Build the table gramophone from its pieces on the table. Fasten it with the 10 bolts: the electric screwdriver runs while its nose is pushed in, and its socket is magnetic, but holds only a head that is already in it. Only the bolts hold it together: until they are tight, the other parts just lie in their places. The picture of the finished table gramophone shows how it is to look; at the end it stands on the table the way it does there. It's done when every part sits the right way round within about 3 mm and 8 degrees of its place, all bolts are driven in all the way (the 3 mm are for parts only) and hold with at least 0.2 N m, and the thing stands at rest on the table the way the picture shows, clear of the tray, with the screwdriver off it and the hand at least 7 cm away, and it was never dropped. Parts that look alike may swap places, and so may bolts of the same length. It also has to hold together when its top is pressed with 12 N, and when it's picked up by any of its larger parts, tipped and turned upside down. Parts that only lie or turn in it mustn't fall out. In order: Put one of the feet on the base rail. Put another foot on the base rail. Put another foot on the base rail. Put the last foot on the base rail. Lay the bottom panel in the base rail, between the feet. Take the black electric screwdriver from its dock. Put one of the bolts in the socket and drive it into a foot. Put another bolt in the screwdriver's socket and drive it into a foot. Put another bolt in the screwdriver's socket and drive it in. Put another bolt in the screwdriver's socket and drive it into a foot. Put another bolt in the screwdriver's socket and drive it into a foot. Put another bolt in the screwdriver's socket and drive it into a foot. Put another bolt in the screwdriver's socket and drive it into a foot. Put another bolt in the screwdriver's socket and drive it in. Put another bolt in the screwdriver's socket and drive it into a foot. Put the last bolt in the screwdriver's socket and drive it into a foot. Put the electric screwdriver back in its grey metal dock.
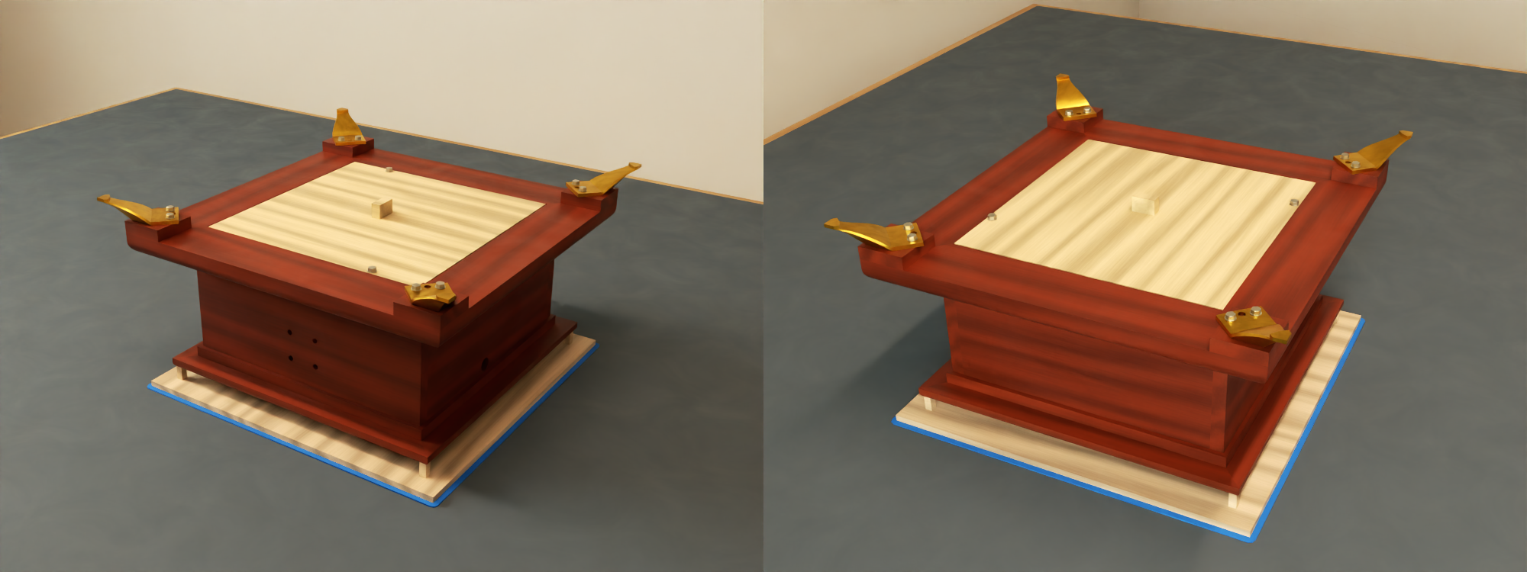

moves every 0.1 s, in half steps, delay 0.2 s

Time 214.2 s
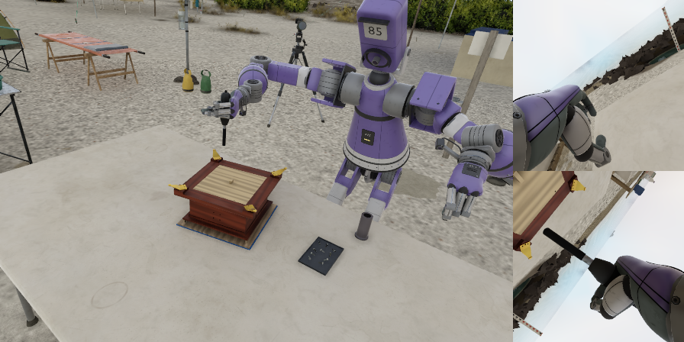C530 R471595509406505466534507406000t516536623i518544623m506543574r490539572e515582622 L618608400480594471551535578024t516481607i517426608m506456574r490460566e700605465

R497488501502500497500e505518499 L498480499e483486513
R497508498504500498500 L498504499501500498500
R496524500e502536497 L500508500501500498500e491508504
L500504500
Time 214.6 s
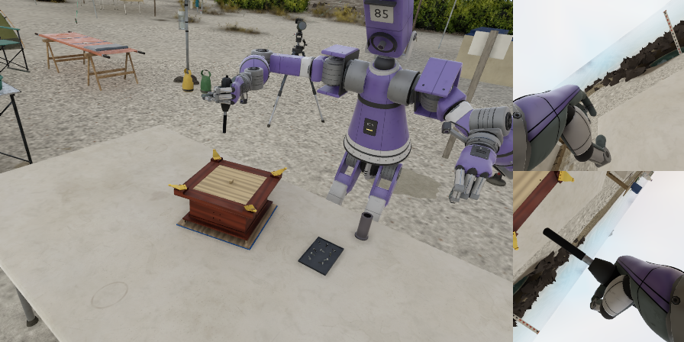C530 R471583509406504466534506406000t516536623i518544623m506543574r490539572e516576622 L618599400480594471551535578024t516481607i517426608m506456574r490460566e696599467

hold
hold
hold
hold
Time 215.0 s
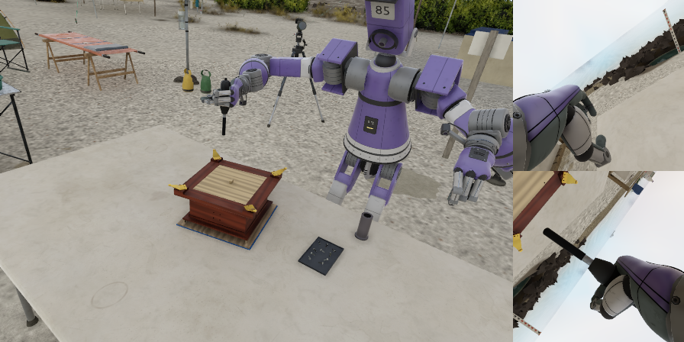C530 R471587509406505466534507406000t516536623i518544623m506543574r490539572e516581621 L618600400481594471551535578024t516481607i517426608m506456574r490460566e695600468

L499502502t500498500i500503500
L494514510503500499500t501492500i501508500
L488532521t501489500i501512500
L482552536505502499500t501490500i501510500
L476566546509504500500t501493500i501505500
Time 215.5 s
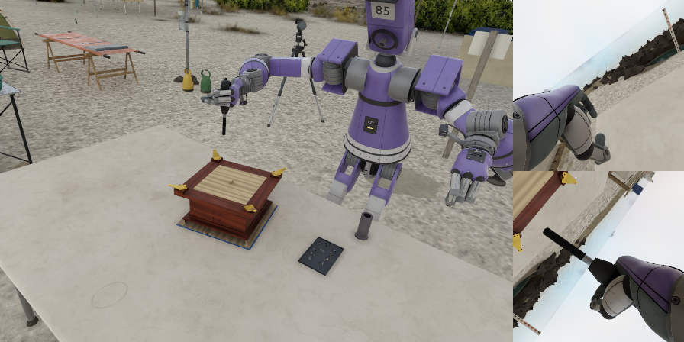C530 R471586509406505466534507406000t516536623i518544623m506543574r490539572e516581621 L617602402481594472551533579017t517476607i517432608m506456574r490460566e695601468

L470576552509504500500t500497500i500501500
L468584556510504499500t500505499i501503499m500500499
L468584556512504500500t500502498i501506498m500500497r500499498
L471582555512504500500t500498498i501508497m500500497r500500497
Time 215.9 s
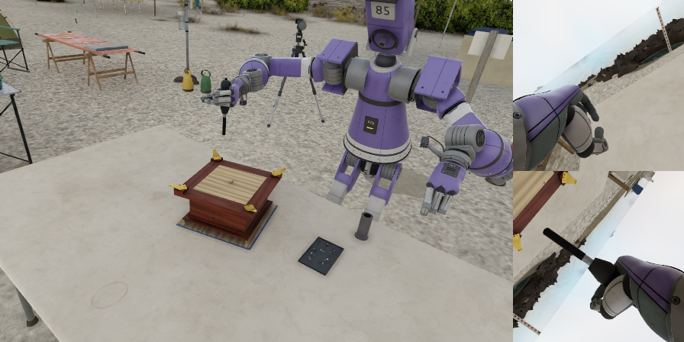C530 R471586509406505466534507406000t516536623i518544623m506543574r490539572e516581622 L611618412481596478554529579005t517467607i518439608m506456574r490460566e696607471

L471584555510504499500t500495498m500500497r500500497
L470582552510504499500t500495499m500500497r500500497
L466582552510504499500t500499501i499494502m500500502r500500503
L465584554510504499500t500501502m500500502
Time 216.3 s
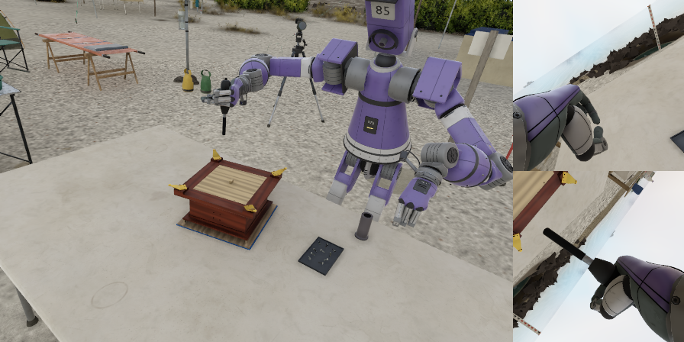C530 R471586509406505466534507406000t516536623i518544623m506543574r490539572e516581622 L605636424481597487556522580000t518466604i519446605m507457570r490460562e695616476

L467582555512502500500t500501502
L468580553512502500500m500500502
L466586556510504499500
L467586555509504500500m500500502e479534529
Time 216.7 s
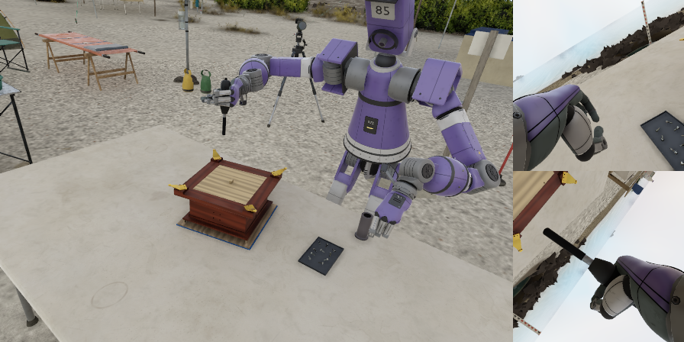C530 R471586509406505466534507406000t516536623i518544623m506543574r490539572e516581621 L597654436481598495558515580003t518466606i518440607m507457572r490460566e691625482

L470578552509504500500
L473572547509502500500
L480552535507502500500
L489532524
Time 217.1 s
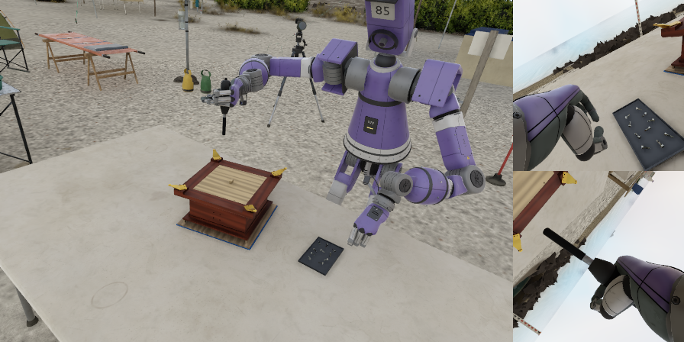C530 R471586509406505466534507406000t516536623i518544623m506543574r490539572e516581621 L591670447481598502560510579003t518466607i518440607m507457574r490460566e686632489

L496514511
hold
hold
hold
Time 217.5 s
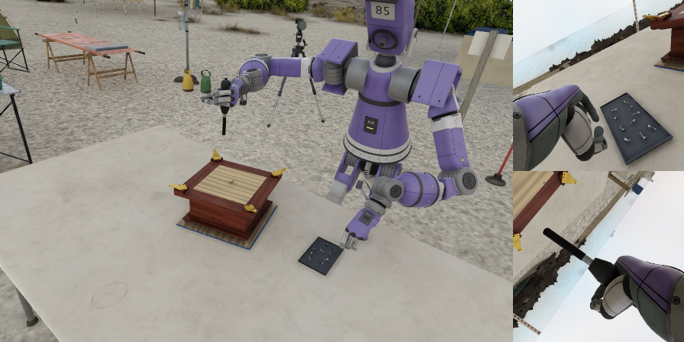C530 R471586509406505466534507406000t516536623i518544623m506543574r490539572e516581621 L588678452482598505561507579003t518466607i518440607m507457574r490460566e684636492

hold
hold
hold
hold
hold
hold
hold
hold
Ri505476485
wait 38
Ri505476486
Rt513536481 L494508506503500499500
Rt513535481 L485516514504502498500
Ri505476485 L474528522506502494500
L465536529508502493500
L472530525507502495500
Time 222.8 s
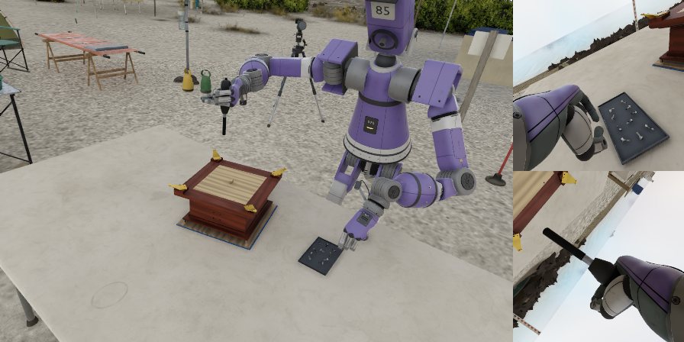C530 R471586509406505466534507406000t516536623i518544623m506543574r490539572e516581622 L586680454482598507561505579003t518466607i518440607m507457574r490460566e682636493

L481520517505500496500
L491512508
hold
hold
